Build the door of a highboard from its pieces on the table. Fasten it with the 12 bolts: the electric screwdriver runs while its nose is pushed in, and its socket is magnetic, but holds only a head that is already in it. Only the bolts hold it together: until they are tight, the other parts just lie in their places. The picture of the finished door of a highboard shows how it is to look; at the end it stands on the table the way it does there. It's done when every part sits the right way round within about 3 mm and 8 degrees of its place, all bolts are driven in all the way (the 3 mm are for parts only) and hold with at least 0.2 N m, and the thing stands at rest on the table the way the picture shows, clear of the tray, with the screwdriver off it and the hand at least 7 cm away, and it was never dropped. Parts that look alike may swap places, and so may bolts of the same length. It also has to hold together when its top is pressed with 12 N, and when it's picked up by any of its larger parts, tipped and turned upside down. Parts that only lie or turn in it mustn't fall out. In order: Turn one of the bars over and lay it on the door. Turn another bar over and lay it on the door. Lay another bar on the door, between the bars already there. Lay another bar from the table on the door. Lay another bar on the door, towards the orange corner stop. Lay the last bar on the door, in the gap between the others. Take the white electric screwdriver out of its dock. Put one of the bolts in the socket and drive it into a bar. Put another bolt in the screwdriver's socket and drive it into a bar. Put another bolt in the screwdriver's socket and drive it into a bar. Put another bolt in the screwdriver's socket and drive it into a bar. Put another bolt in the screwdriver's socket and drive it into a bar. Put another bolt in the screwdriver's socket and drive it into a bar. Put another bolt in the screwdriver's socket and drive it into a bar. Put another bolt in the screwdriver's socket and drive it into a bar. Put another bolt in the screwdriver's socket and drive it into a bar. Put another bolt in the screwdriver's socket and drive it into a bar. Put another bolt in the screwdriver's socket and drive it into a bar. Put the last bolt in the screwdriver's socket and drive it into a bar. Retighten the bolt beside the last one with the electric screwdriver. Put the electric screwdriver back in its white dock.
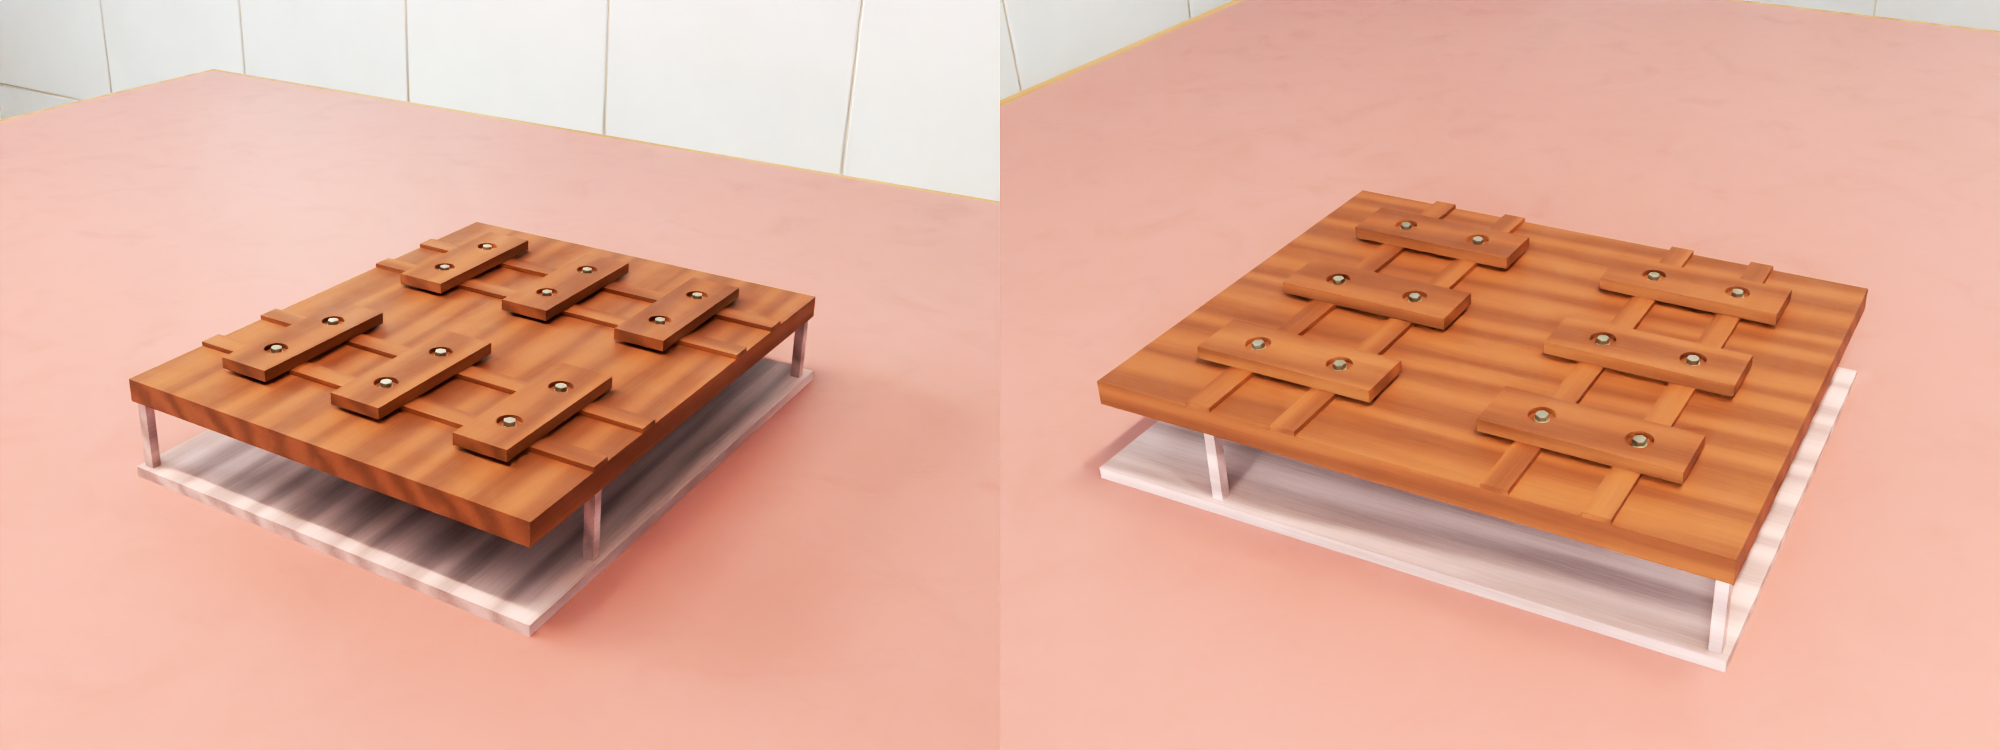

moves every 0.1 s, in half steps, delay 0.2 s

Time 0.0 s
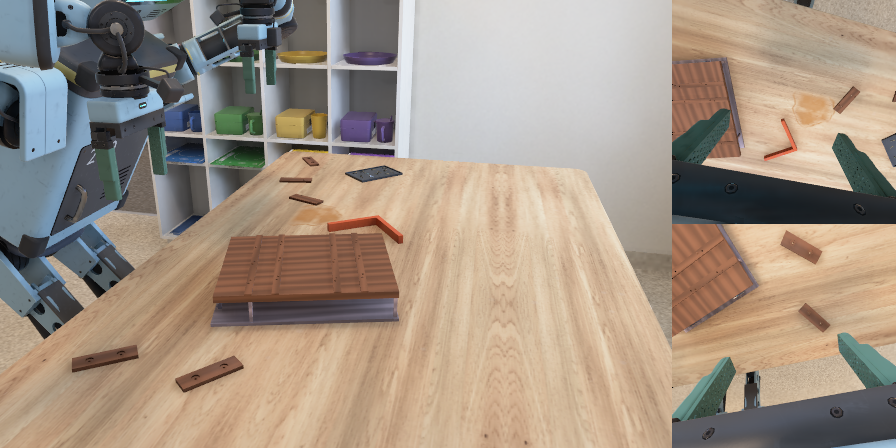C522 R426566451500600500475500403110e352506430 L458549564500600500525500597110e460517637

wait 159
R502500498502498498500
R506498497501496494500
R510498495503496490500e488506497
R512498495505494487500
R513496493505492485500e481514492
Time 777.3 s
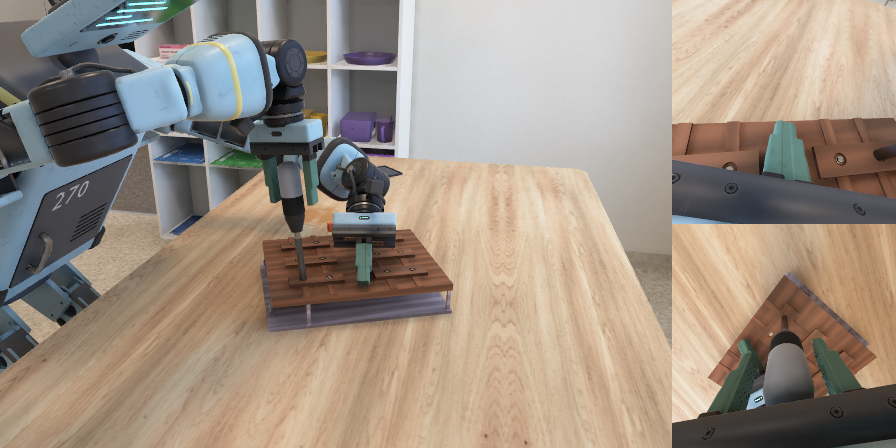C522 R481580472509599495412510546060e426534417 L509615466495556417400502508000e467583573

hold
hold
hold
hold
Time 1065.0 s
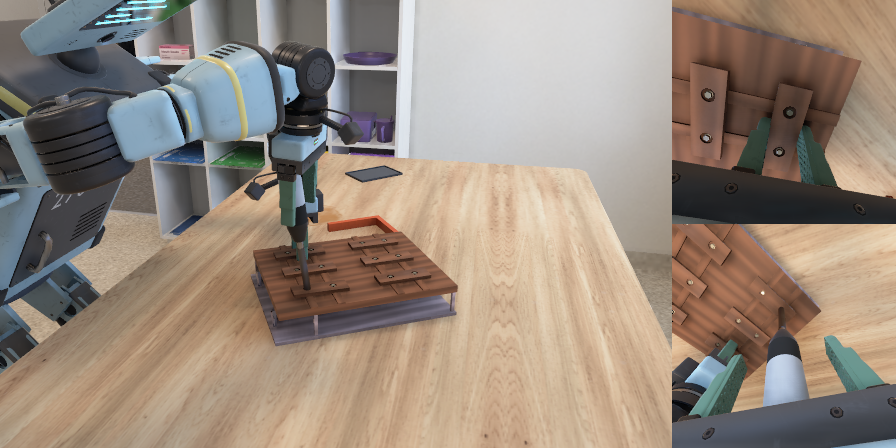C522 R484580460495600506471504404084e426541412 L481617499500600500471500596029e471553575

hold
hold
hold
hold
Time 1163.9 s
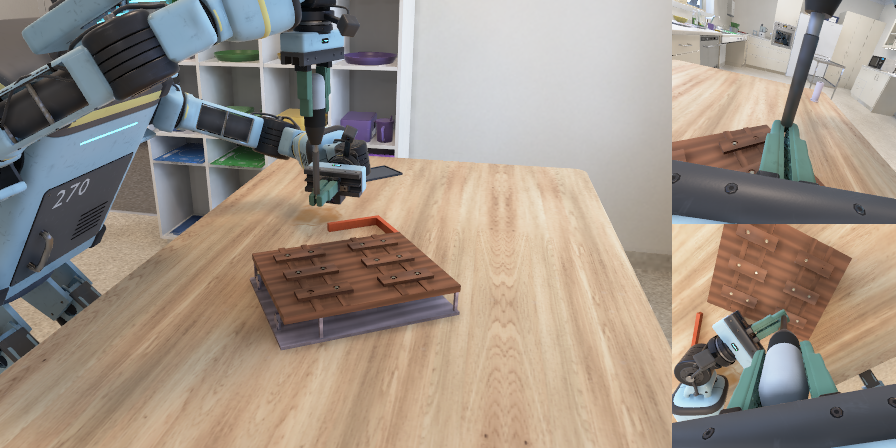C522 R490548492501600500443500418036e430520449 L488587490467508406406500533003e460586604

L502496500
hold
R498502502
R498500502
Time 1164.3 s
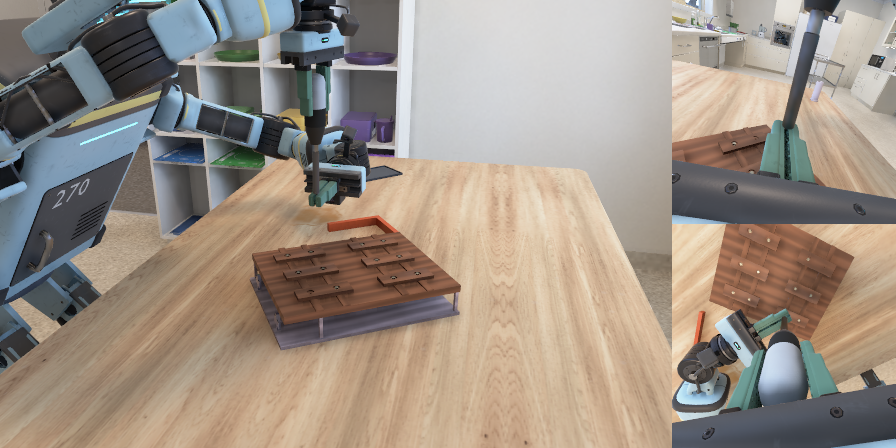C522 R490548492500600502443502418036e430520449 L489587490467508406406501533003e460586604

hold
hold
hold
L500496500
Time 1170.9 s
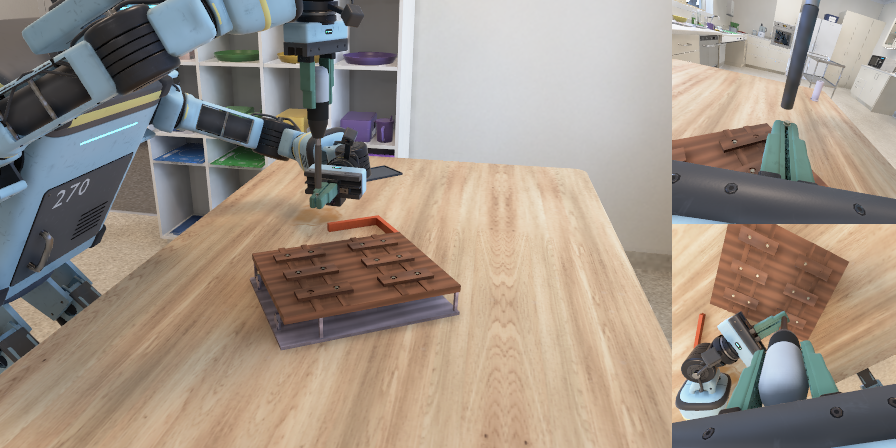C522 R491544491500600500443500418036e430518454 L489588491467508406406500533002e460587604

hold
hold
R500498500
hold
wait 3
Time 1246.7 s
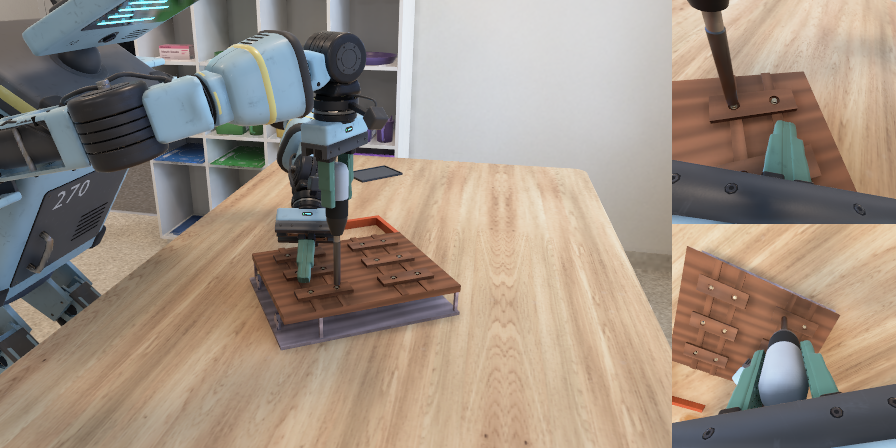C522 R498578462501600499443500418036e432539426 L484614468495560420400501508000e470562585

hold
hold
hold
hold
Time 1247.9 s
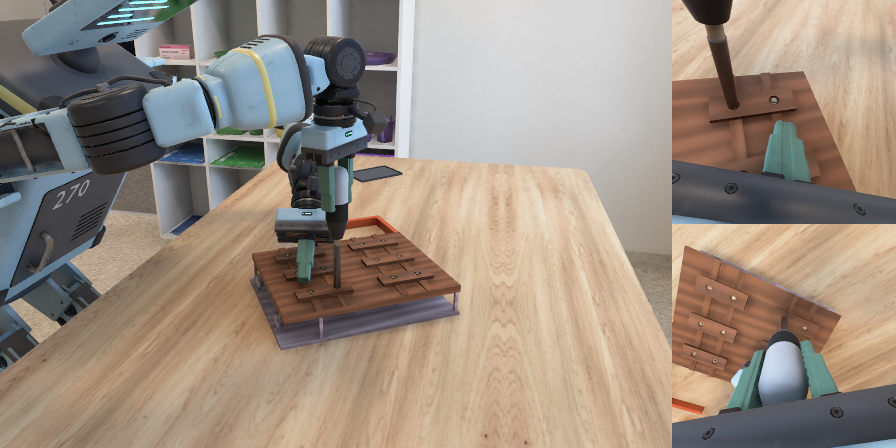C522 R498579463501600499443500418036e432540426 L484614468495560420400501508000e470562585

R502512500
R500512500
hold
R502510498
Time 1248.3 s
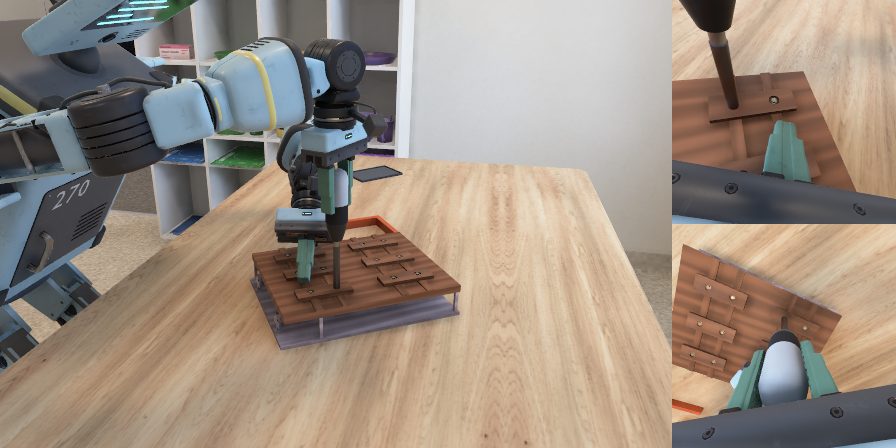C522 R498580463501600499443500418036e432540425 L484614468495560420400501508000e470562585

hold
hold
hold
R502508500
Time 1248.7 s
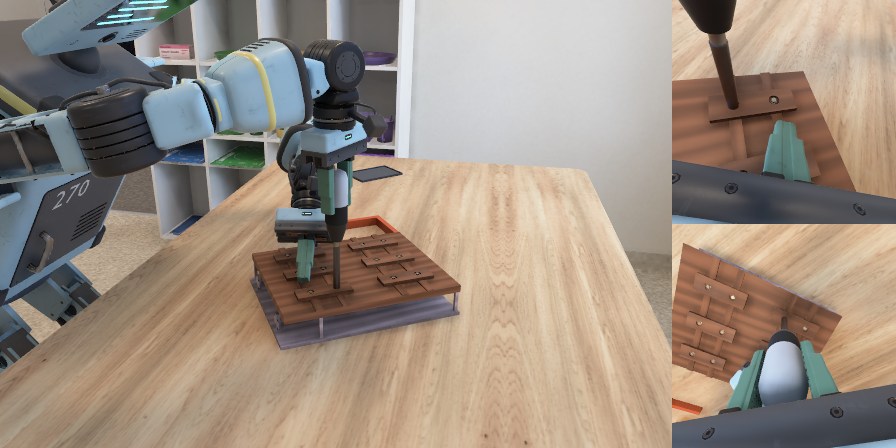C522 R498580463501600499444500417036e432540425 L484614468495560420400501508000e470562585

R502504500
R502500498
R502498498
hold
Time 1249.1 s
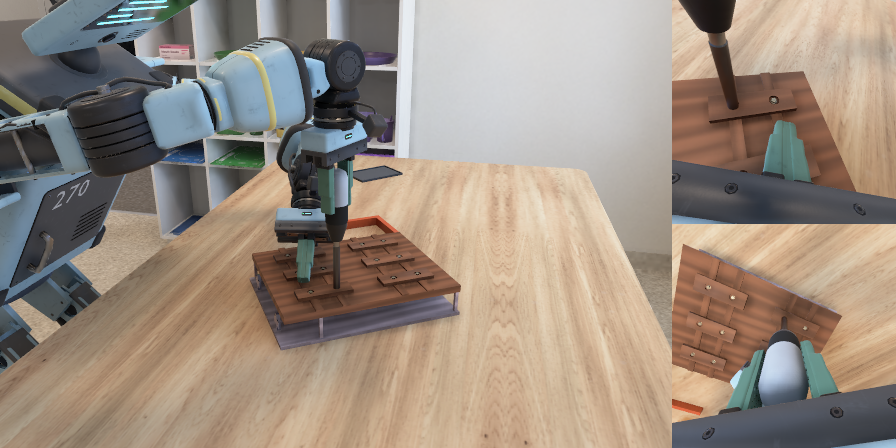C522 R498579463501600499443500417036e432540426 L484614468495560420400501508000e470562585

hold
R500500500
hold
hold
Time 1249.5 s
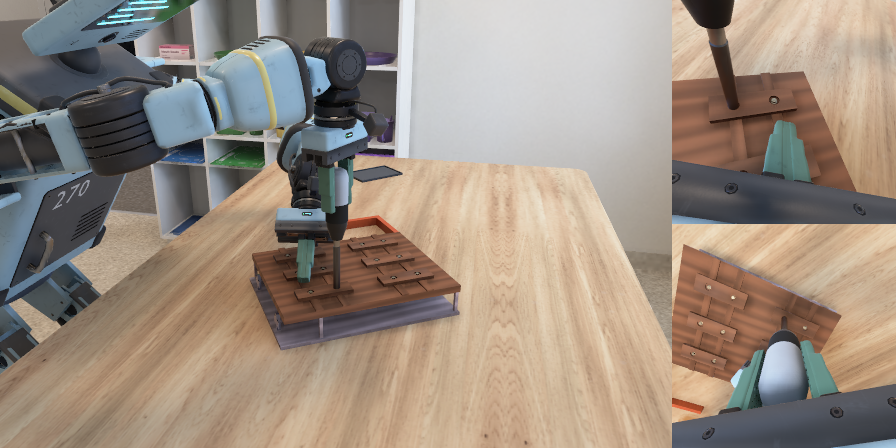C522 R498579463501600500443500418036e432539426 L484614468494560420400501508000e470562585

hold
hold
hold
hold
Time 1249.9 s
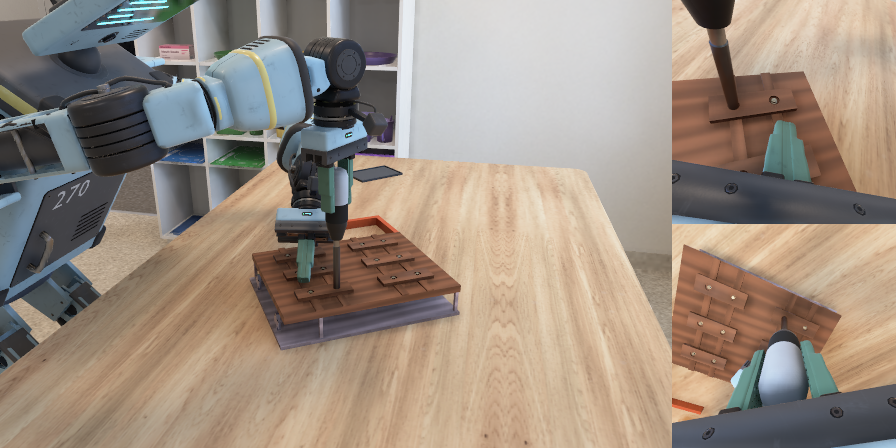C522 R498579463501600499443500418036e432539426 L484614468494560420400501508000e470562585

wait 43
R500498498
R500494498
R502490500
R502486500
R500482500
R500484500
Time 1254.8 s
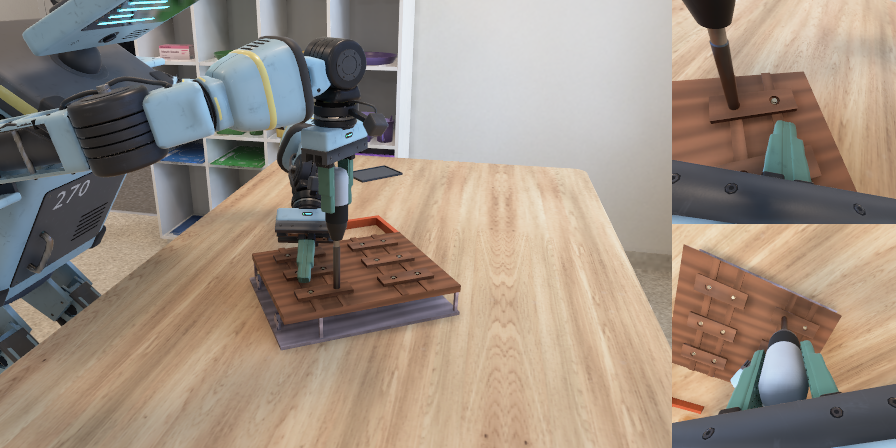C522 R498579462501600500443500418036e432539426 L484614468494560420400501508000e470562585

R500488500
R500490500
R500490500
R500488500
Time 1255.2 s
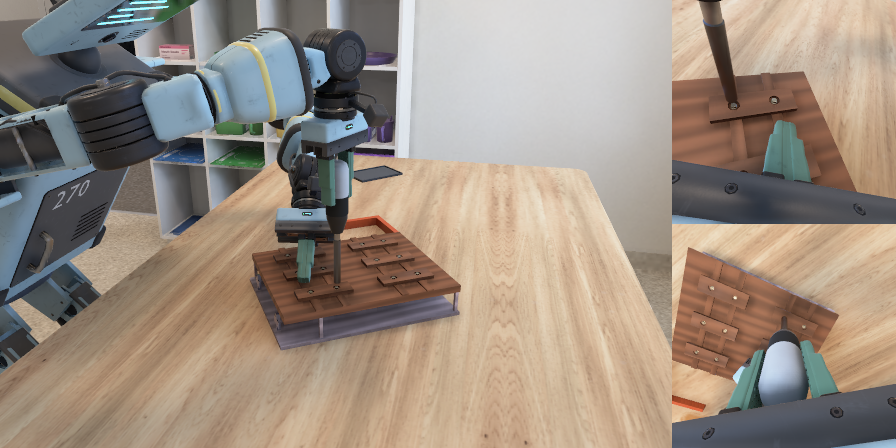C522 R498576462501600499443500418036e432538426 L484614468494560420400501508000e470562585

R498488502
R498490502
hold
hold
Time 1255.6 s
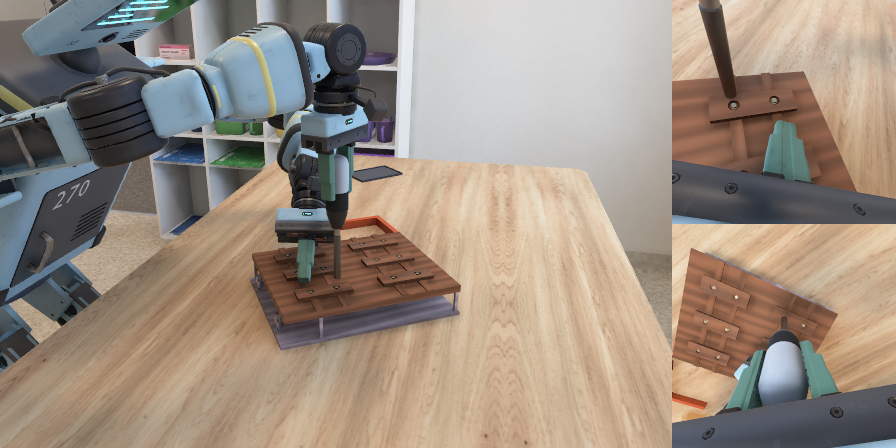C522 R498574463501600499443500418036e432537427 L484614468495560420400501508000e470562585

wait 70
L500500500
R500488500 L500492500
R500476500 L500478500
R493464495 L500462504502502498500
R483462490 L501456512503504494540
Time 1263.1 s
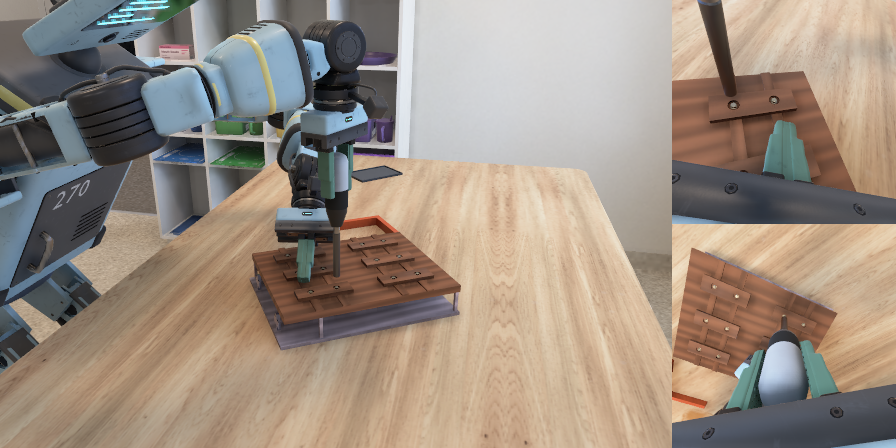C522 R498572462501600499443500418036e432535428 L484613468494560420400501508000e470560585

R462470478e475480456 L502458536509512485540
R438484462e458476426 L503464566517522474540
R421492452 L503466588523530466539
R410494449 L504468600526536463500
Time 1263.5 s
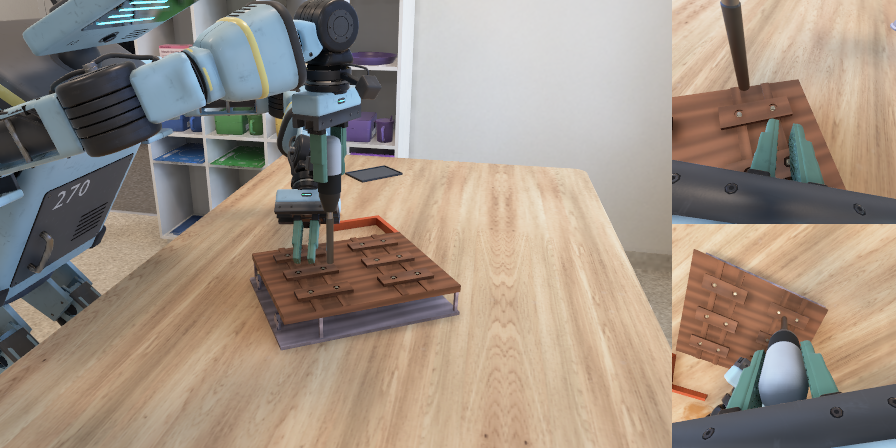C522 R492565459502600499443500418036e426531418 L484604474495565424401509515028e469552591

R408492447 L505464608528540463500e478456563
R410492443 L503466608529542465500
R410492443 L503466608527544467500
R408494445 L505466610529546469500
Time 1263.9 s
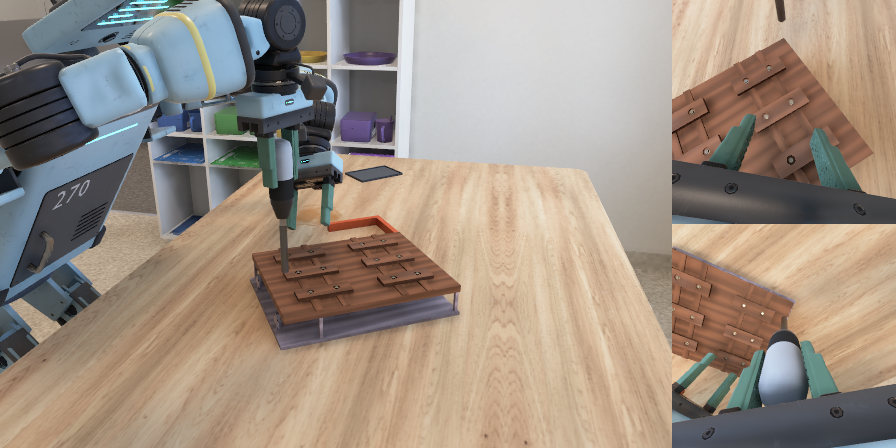C522 R473564447502600499443500418036e412531399 L485596496496580439415529544060e465544605

R408492445 L505464610529548473500e472468545
R410492445 L505464608530550477500
R408492445e415510450 L505464610530550479500
R408492447 L507462610530552481500
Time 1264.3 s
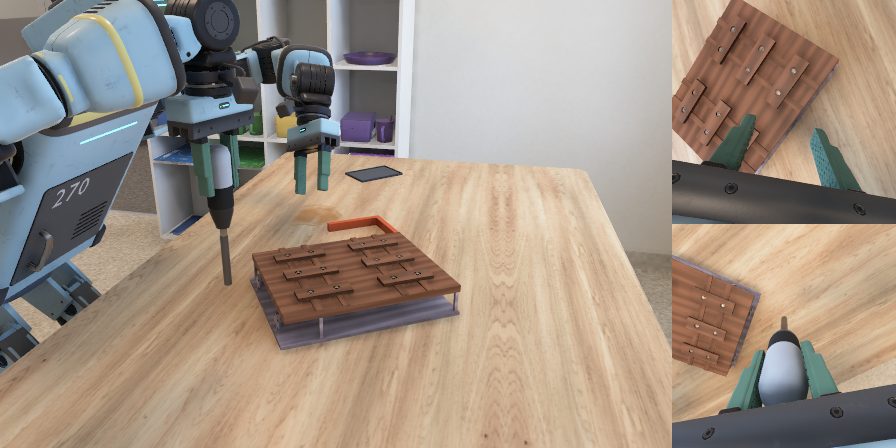C522 R453563435502600499443500418036e396534385 L486589520497591459444533576060e459538616

R408492445 L505460610530552483500e471480533
R410490445 L505460610531552487500
R414492446e409520473 L503464604529550491500
R423494454 L504466596527548493500e476488525
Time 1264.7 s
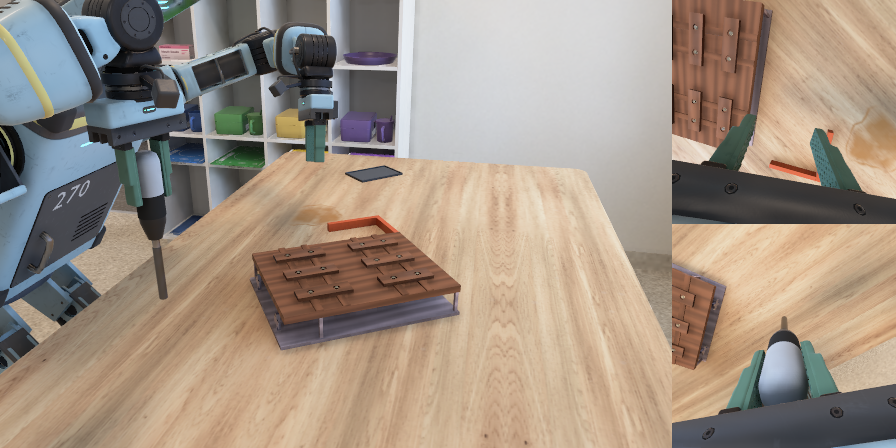C522 R433562423502600499443500418036e376538376 L487580544499598480482519596060e452535625

R440496466 L504474574522536496500
R462496478 L501482548514524499500
R480498486 L501492526508512501500
L503496508504504500500
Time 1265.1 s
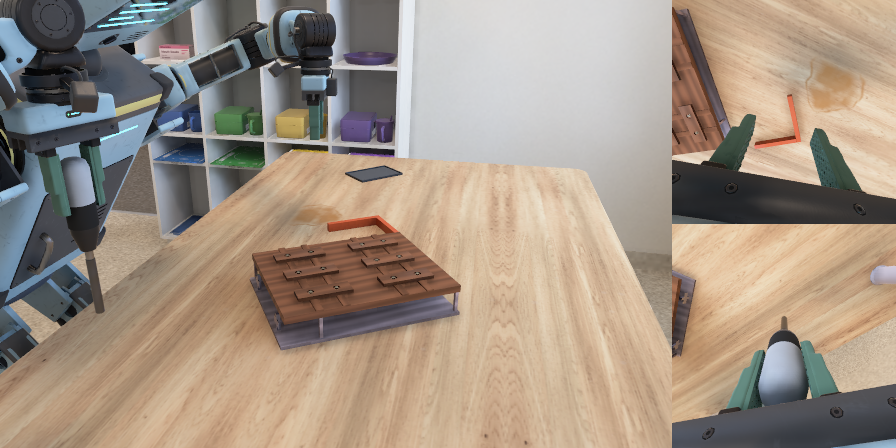C522 R418561413502600499443500418036e362542373 L488574563500600498513502599060e448533629

hold
L500500500
hold
B500499500
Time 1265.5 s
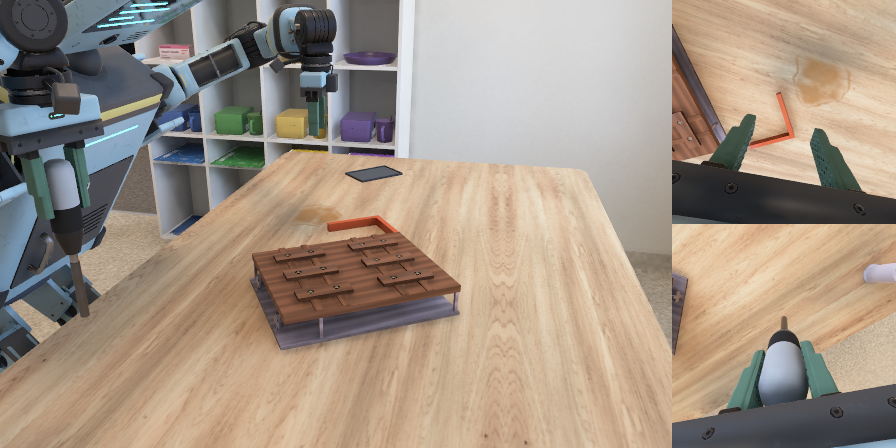C522 R417561412501600499443500418036e361542373 L488573565500600500517500599060e448533629

B499496500
B498491500
B497485500
B496481500
B494477500
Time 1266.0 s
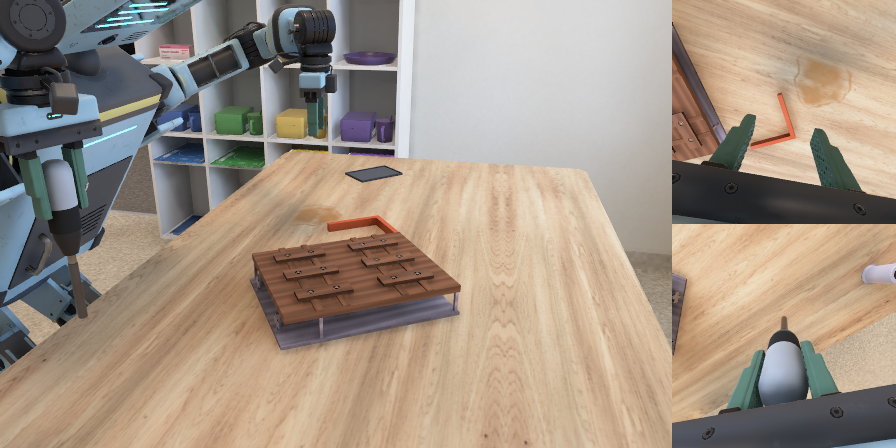C522 R416561410501600499443500418036e359542369 L487573563500600500516500599060e446533626

B493473500
B493470500
B493468500
B493466500
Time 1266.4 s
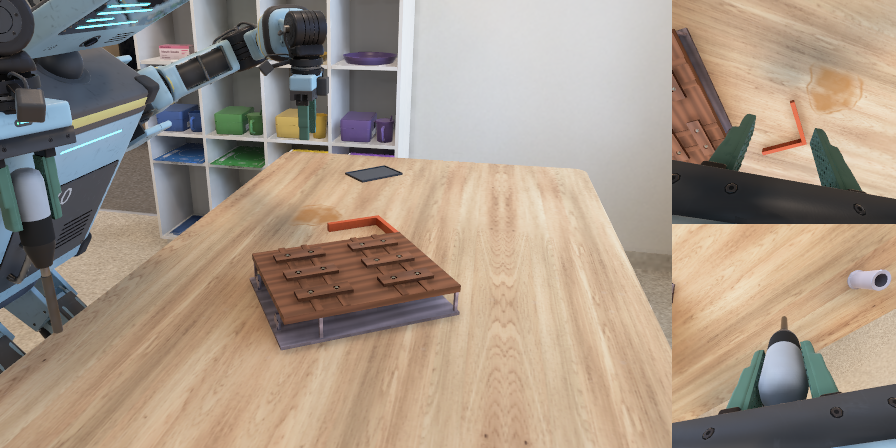C522 R410561400501600499443500418036e354542359 L481573553500600500516500599060e440533615

B492465500
B492464500
B492464501
B492464501
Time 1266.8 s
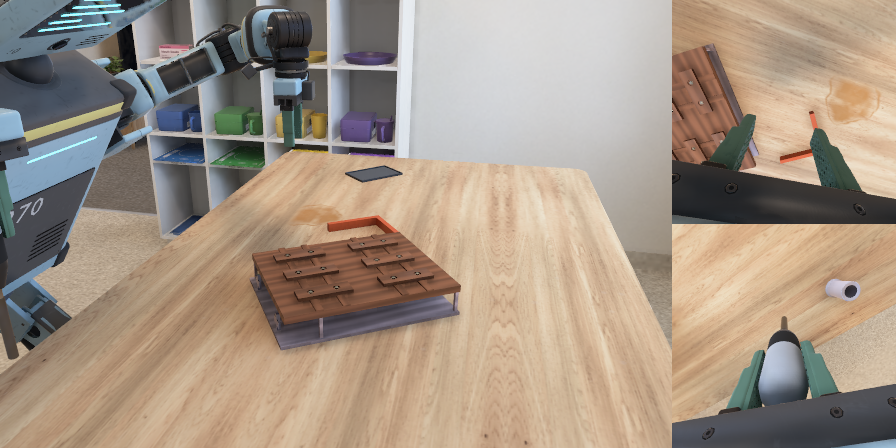C522 R403561386501600499443500418036e346542345 L474573539500600500516500599060e433533601

B492466500
B492468500
B493470500
B494473500
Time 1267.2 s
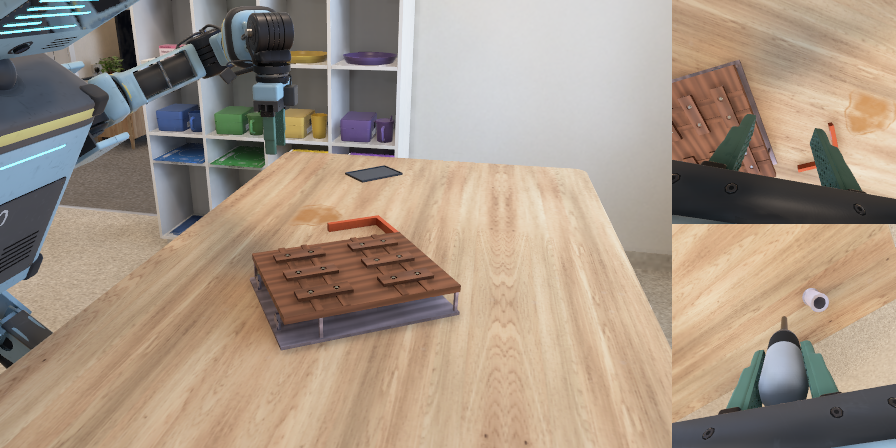C522 R396561372501600499443500417036e339542331 L467573524500600500516500599060e426533587

B495477500
B496481500
B496485500
B497490500
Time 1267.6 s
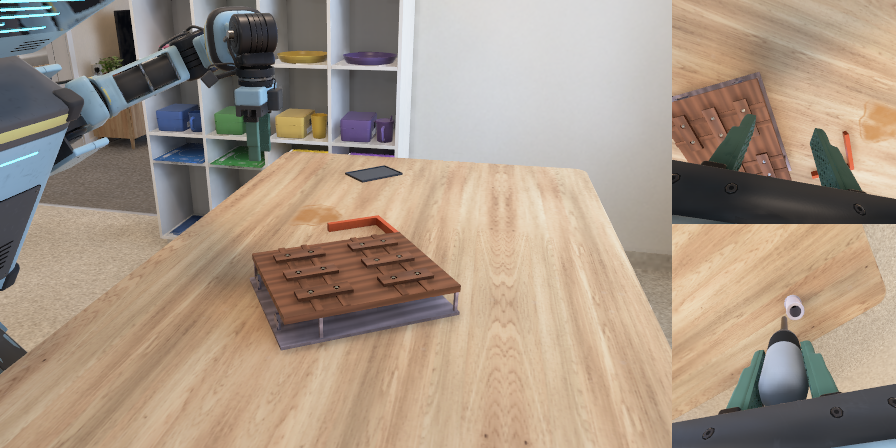C522 R391561361501600499444500417036e334542321 L461573514500600500516500599060e421533578

B499495500
hold
hold
hold
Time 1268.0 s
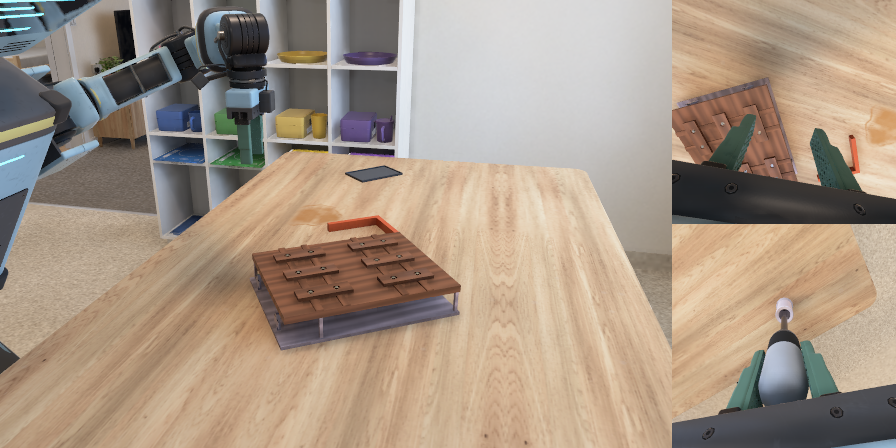C522 R388561358501600499444500417036e333542318 L459573511500600500516500599060e419533575

hold
hold
hold
hold
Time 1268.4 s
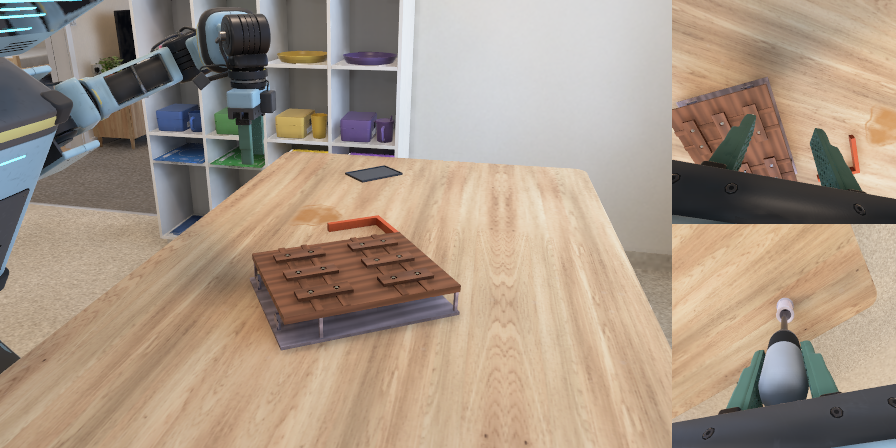C522 R389561358501600499444500417036e333542319 L459573511500600500516500599060e419533575

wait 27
R500502500
R500514498
R498528498
R498538498
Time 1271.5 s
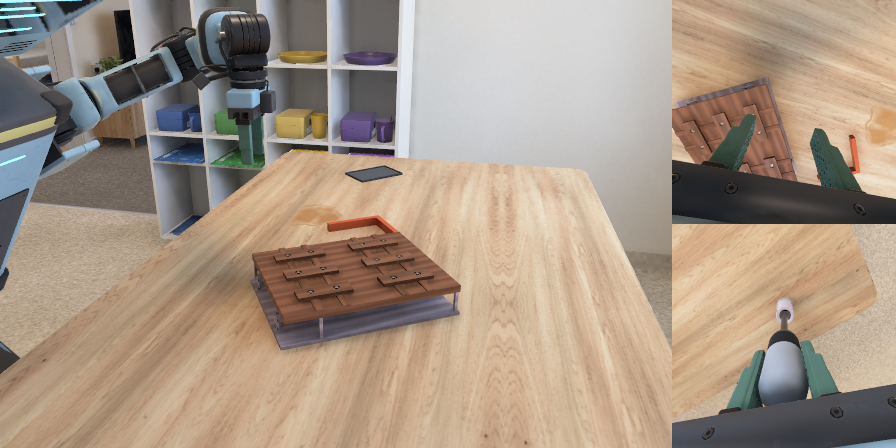C522 R389563358501600499444500417036e332543318 L460573511500600500516500599060e419533575

R498550498
R500562498
R500566500
R498554500
